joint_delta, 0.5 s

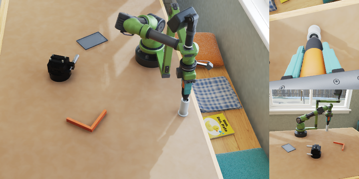R joints -44 59 93 99 -88 102 111, -75 410 165, -8 0 -100, 0 100 0, 36. Camera 364 1585 1354, -13 -70 -70, -99 14 4

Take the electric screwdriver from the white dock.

R571545555501527490461490
